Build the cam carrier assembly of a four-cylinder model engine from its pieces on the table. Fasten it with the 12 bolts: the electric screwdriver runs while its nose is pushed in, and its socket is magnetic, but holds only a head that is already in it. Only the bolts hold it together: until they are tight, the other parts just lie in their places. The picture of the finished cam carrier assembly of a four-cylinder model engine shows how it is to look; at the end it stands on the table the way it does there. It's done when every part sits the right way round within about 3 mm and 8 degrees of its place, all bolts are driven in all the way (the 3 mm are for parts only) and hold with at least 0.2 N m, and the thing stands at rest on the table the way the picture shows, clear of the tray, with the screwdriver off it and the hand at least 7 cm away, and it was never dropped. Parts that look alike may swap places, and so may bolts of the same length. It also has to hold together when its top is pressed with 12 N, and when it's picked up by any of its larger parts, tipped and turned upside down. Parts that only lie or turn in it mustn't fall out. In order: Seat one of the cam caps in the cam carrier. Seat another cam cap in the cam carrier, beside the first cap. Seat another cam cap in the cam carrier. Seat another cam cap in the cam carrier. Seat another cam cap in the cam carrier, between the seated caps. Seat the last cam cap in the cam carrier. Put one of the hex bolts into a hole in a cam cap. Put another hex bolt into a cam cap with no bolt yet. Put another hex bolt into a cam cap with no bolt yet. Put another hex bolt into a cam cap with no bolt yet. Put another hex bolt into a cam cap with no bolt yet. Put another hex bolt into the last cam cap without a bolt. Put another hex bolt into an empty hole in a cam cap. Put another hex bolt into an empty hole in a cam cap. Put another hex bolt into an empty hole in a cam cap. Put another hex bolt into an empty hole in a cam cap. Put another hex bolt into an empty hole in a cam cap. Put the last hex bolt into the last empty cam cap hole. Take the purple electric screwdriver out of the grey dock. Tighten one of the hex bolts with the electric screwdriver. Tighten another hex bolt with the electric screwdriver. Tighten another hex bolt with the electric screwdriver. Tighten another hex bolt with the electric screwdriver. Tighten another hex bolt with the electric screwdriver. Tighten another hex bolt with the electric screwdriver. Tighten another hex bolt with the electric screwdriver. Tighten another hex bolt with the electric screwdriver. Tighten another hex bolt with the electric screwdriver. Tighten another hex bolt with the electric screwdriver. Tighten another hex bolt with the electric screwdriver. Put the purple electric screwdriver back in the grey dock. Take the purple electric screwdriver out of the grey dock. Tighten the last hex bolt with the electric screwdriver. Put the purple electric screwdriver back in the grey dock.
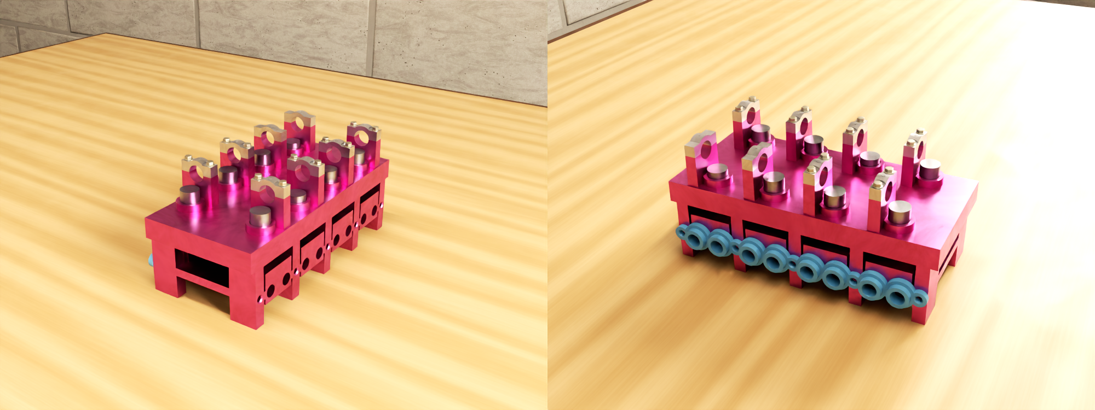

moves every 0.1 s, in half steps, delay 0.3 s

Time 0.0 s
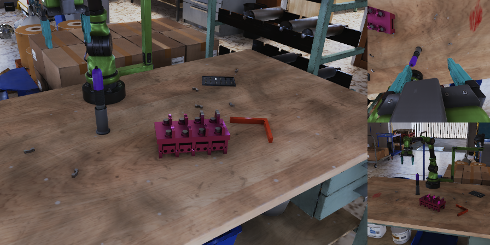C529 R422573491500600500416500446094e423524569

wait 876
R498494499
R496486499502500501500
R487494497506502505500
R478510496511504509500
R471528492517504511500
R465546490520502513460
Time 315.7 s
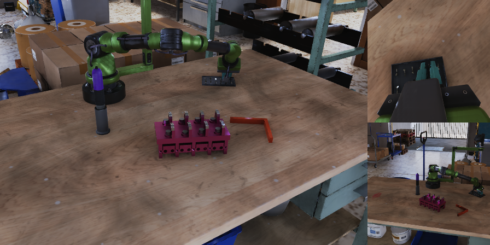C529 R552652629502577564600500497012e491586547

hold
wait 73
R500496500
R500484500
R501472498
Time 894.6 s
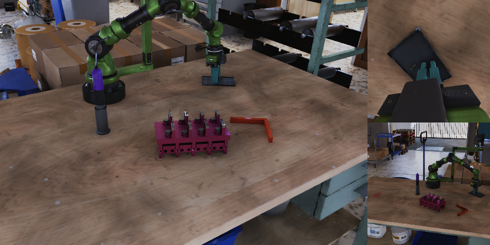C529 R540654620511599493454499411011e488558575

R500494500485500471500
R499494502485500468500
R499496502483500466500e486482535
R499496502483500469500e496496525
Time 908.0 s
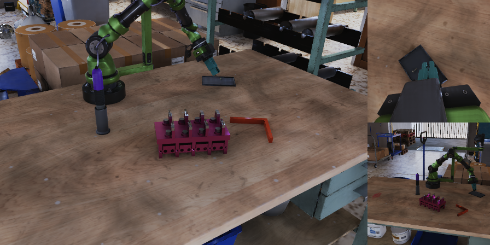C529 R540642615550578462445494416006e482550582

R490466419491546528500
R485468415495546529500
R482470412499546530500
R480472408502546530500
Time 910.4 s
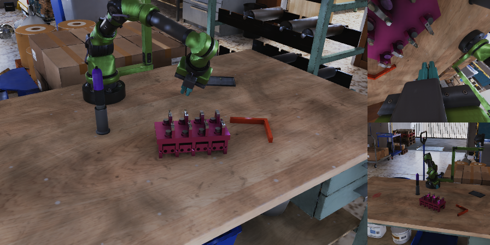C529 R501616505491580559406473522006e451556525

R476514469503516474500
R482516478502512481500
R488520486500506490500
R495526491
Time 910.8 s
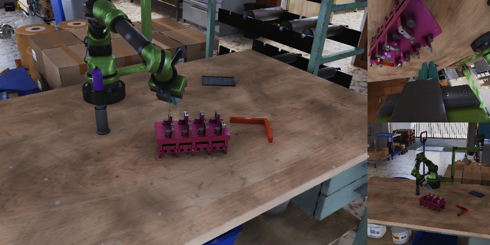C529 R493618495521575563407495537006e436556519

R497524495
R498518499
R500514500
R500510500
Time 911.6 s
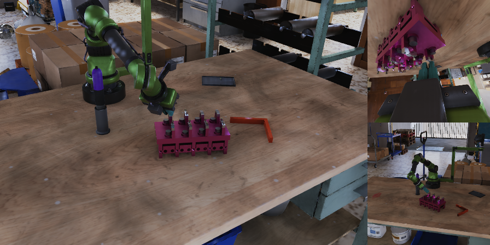C529 R491625493526574563408499539006e434559517

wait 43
R498502499
R500504497
R500506497
hold
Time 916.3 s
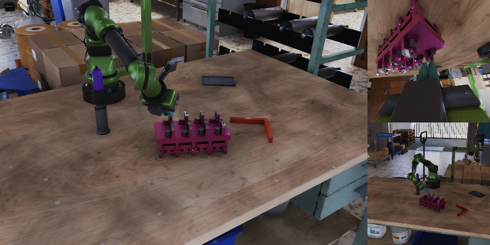C529 R491625493526574563408499539006e434559517

R500504500
R500504500
R500504500
hold
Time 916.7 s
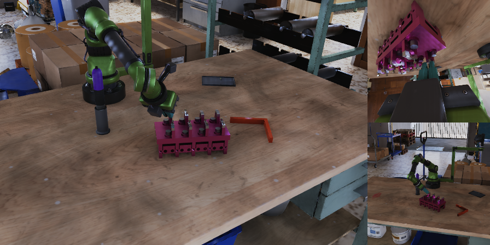C529 R491626492526574562408499539006e434559517

R500502500
hold
R500502500
hold
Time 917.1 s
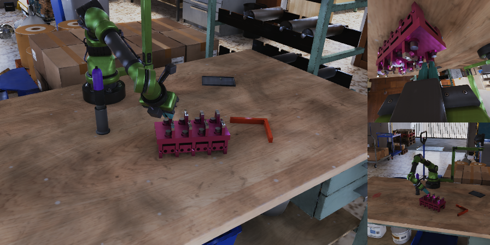C529 R491627492526574563408499539006e434560517

R500502500
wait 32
R500502500
R500506500
R500508500
R500506500
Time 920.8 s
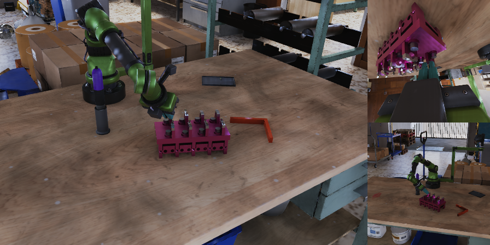C529 R491628492526574562408499539006e434560516

R500506500
hold
R500502500
hold
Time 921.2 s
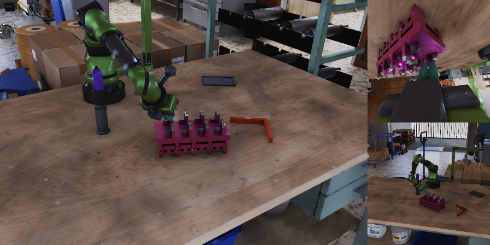C529 R491629492526574563408499539006e434560516

R500502500
hold
hold
hold
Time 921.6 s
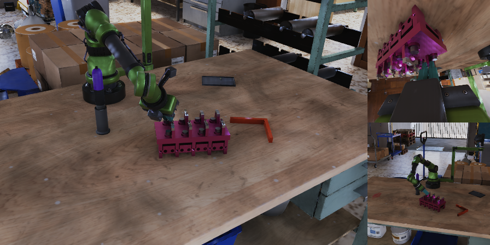C529 R491629492526574563408499539006e434561516

hold
hold
hold
hold
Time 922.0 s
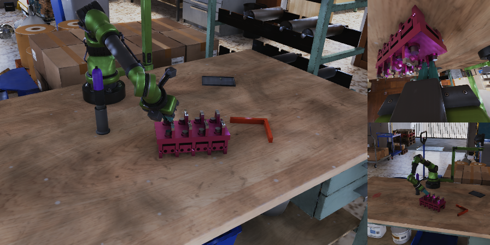C529 R491629492526574563408499539006e434561516

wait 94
R500500500500500500514
R500500500500500500505
hold
hold
hold
hold
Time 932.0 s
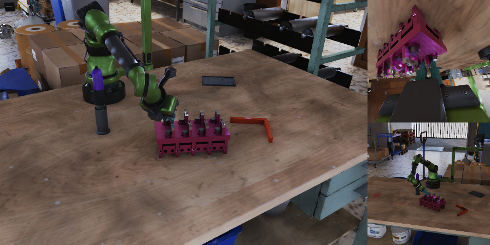C529 R491629492526574563408499539020e434561516

hold
R500492500
R500480500
R500462500
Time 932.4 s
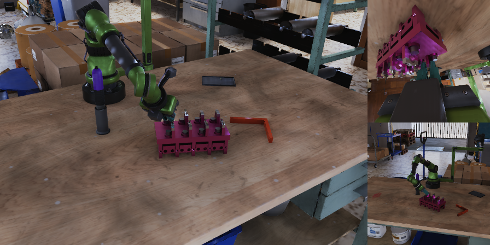C529 R491629492526574563408499539011e434561516

R500448500
R500438510496494505500
R502428524491488511500
R502424540484482518500
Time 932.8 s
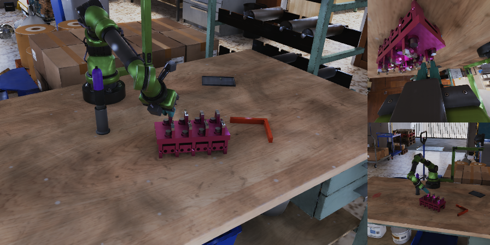C529 R491622492526574562408499539011e434558518

R498422552479478524503
R492424559475474529500
R488426564471474531500
R485432565470474532500
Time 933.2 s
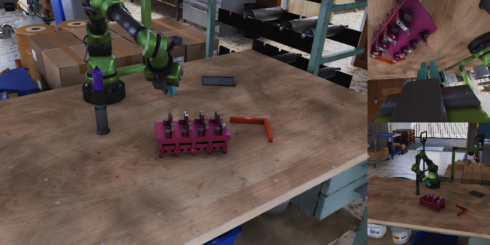C529 R491606500509583556405491528011e438547528

R482438562467474533496
R477444558464476533500
R476446557464478533500
R478452554463480532500
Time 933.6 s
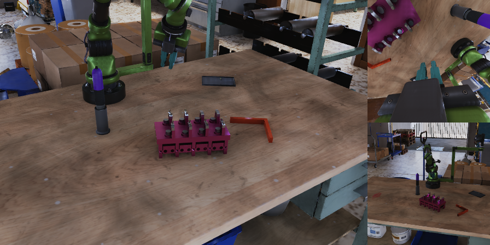C529 R488591514480592533404474514014e441535545

R479456550459480529500
R483460545458482528500
R485464542458482525500
R495470539456482524500
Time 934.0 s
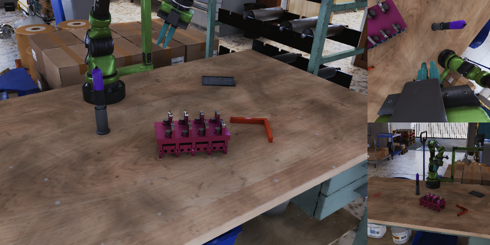C529 R483580525455590501411456510010e440528561

R506476535456482521500
R521486532458482515500
R533494529459480511500
R551506532462478506500
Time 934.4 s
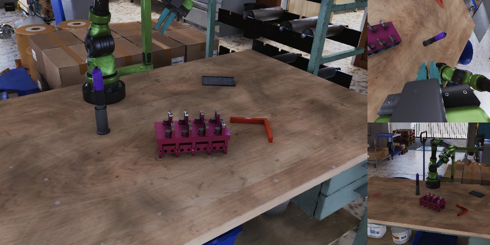C529 R481574534443575466418445515010e438526571

R566518536465478503500
R575530541468478498500
R581540546475476496500
R580546550481476492500e565526518
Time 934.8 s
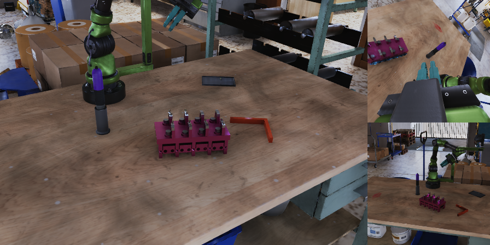C529 R492574541447558437418446519010e446527572

R577550555486478489500
R571552558490480487500
R568556559494482488500
R565556563495482486500
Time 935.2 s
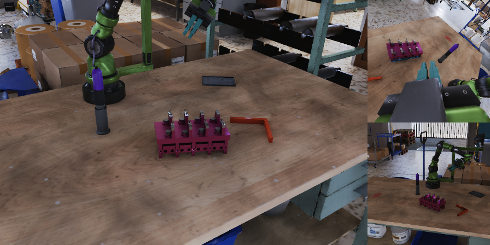C529 R509584552462548421413453513010e460533574

R558556568498482486500
R553556572502484484500
R552558573504484482500
R548560575506486482500
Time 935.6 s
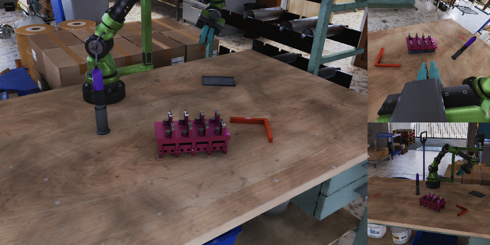C529 R523596566478548415408462502010e473541579

R544560580509488482500
R540558582512490481500e542550520
R536556584513492480500
R532556586514494478500
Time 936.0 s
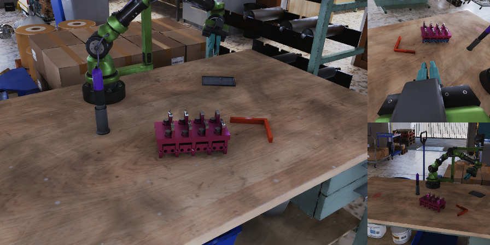C529 R533609583493553415404474492010e482550584

R529558589517494478500
R527560589520498478500
R525560588522502479500e527558527
R522564583523504477500e529572518
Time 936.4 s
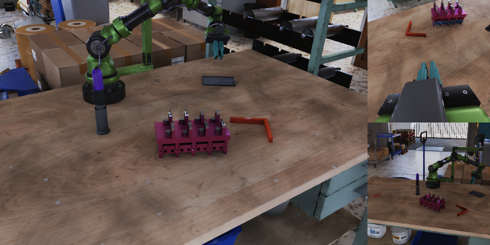C529 R540621602506561421402491485010e489561591

R518568578524506478500e532586507
R514566559521506483500e528586504
R510560539514506488500e520576500
R507548521508504493500
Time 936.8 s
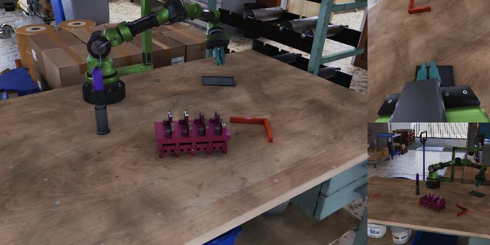C529 R544635621515572432401509488010e496577596

R504538508e507540498
R503528502501500498500
R503520500501500498500
R500510500
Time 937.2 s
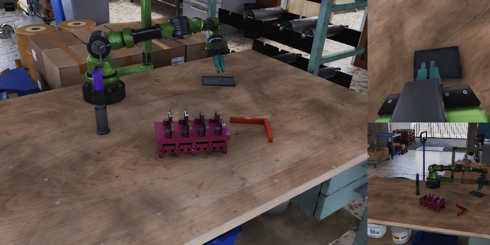C529 R546646627517575436402515492010e499590597

hold
hold
hold
hold
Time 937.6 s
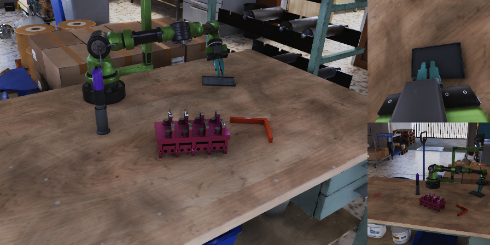C529 R546649627517575436402516492010e499592596

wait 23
R500502500500502500500
R500506500500504500500e503518500
R498508499500506500500
R500508497
R501508498500502500500
R500508500
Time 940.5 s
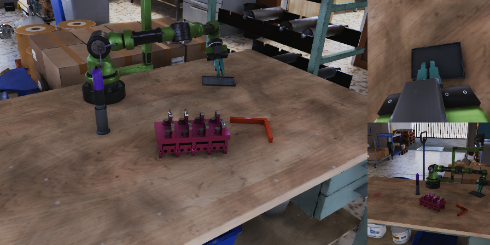C529 R546650627516575436401516494010e499594597

hold
R500502500
hold
R500502500
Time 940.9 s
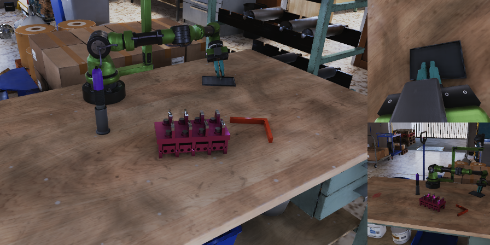C529 R546651627515575436401516496010e499595597

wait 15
R500500500500500500490
hold
hold
hold
hold
hold
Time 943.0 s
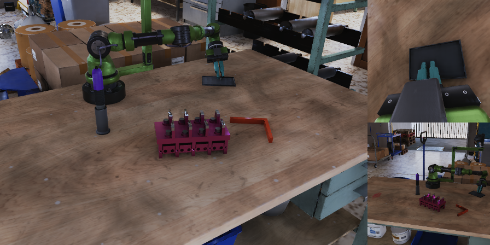C529 R546652627515575436401516496010e499595597

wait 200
R500496500
R501486498
R498472499
R495456496499498504500
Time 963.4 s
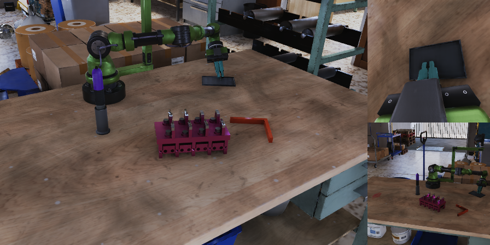C529 R546651627515575436401516496006e499595597

R487446490497498510500
R474442478494496518500
R461444459491494528500e486428482
R446448440489494540500e480416477
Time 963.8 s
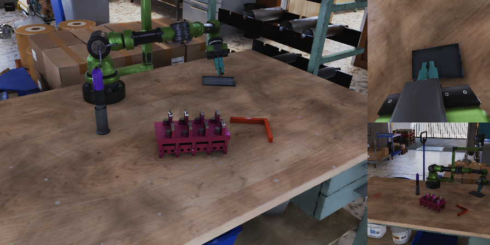C529 R545643625513575435401512494006e498588596

R437456425489498547500
R434464416489504550500
R432470411491508551500
R432474409495512549500e476446466
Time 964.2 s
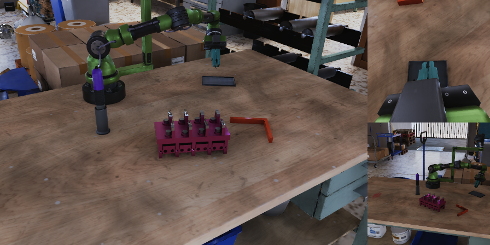C529 R536632616500572431401490490006e495572590

R433474410499518547500
R435474411504522546500e468450473
R435472414510528543500e466450479
R436470417513532538500e465452480
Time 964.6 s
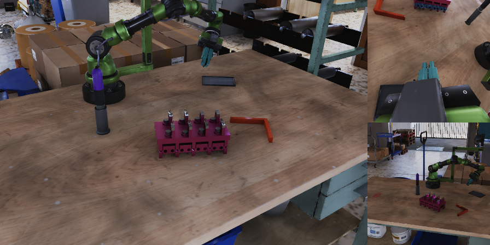C529 R521626596471563428411455497006e490561582

R438470421517536536500e466460479
R439470425522540530500
R445472431527542524500
R448474437529544518500
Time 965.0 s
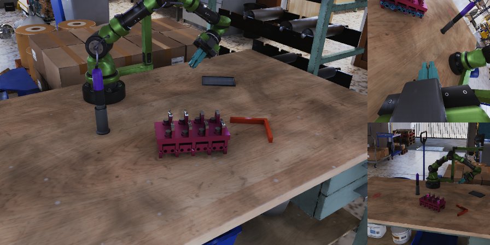C529 R507620578438554443429430510006e482551577

R453476440530544511500
R460476444530544503500
R468480447531544496500
R474484449530544488500
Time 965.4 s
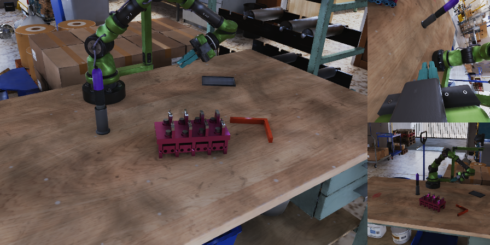C529 R496614563417551478446417514006e475546565

R478486447528542484500
R485488445524540478500
R489492443521540473500
R494494439517540468500
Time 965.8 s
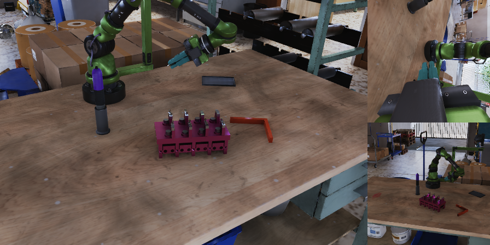C529 R489610552419556518445417512006e466543553

R498494435513540464500
R502496433510538462500
R504498430505536461500
R506500424501538460500
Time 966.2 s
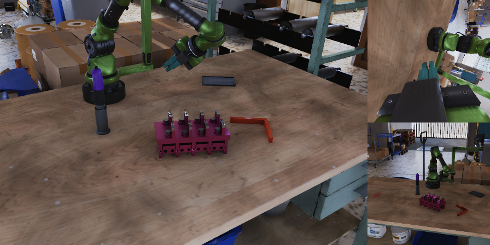C529 R487608539443566549433428518006e456541545

R510500419496538459500
R511500415492538461500
R510502409490538461500
R511504405488538463500
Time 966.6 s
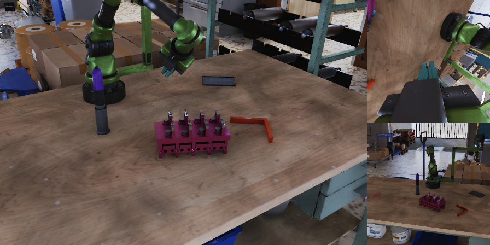C529 R489607520486577563422453540006e447540539

R511508402486540463500
R510514399484542465500
R508524399486540469500
R506534408487538475500
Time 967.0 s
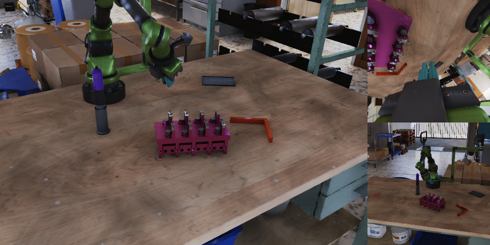C529 R491608502521580556426475562006e440542534

R502542423489532479500
R501546447492522484500
R501546470496514492500
R501540488
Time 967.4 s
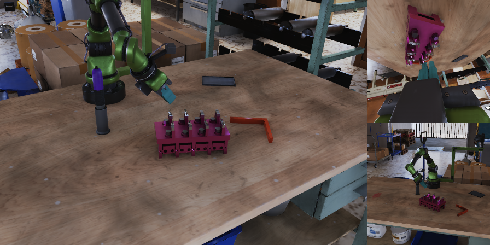C529 R492613481552577538444497583006e436546528

R500532497
R500522500500500500500
R500516500
R500510500
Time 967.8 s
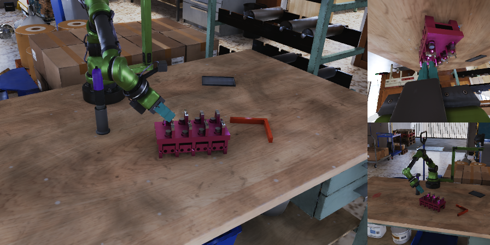C529 R492622475559575531452502588006e435549525

R500508500
hold
R500504500
hold
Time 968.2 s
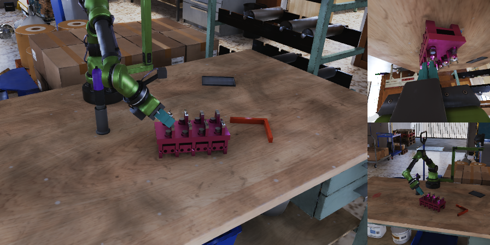C529 R492625475559574531452502588006e435550524

hold
hold
hold
hold
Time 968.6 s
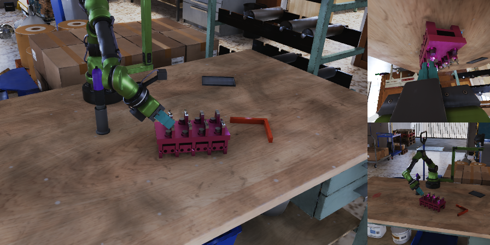C529 R492626475559574531452502588006e435550524

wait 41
R498502499
R498504499
R498506499
R498506499
R500504500
R500504500
hold
